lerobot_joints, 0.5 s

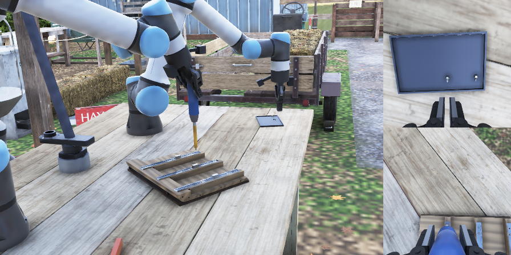R joints 46 9 105 140 86 -8, 384 126 242, 25 34 -91, 81 -59 0, 32. L joints -38 21 109 130 90 -23, 581 652 69, 0 0 -100, -26 97 0, 6. Camera 804 -1100 524, -32 90 -30, 95 32 -5
{"right_j1.pos": 45.8, "right_j2.pos": 9.5, "right_j3.pos": 105.3, "right_j4.pos": 139.5, "right_j5.pos": 86.5, "right_j6.pos": -7.6, "right_grip.pos": 37, "left_j1.pos": -37.7, "left_j2.pos": 21.0, "left_j3.pos": 108.6, "left_j4.pos": 129.5, "left_j5.pos": 90.0, "left_j6.pos": -22.6, "left_grip.pos": 7}

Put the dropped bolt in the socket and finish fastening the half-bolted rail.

{"right_j1.pos": 45.6, "right_j2.pos": 9.4, "right_j3.pos": 106.1, "right_j4.pos": 140.2, "right_j5.pos": 86.4, "right_j6.pos": -7.8, "right_grip.pos": 0, "left_j1.pos": -37.7, "left_j2.pos": 21.0, "left_j3.pos": 108.6, "left_j4.pos": 129.5, "left_j5.pos": 90.0, "left_j6.pos": -22.6, "left_grip.pos": 9}
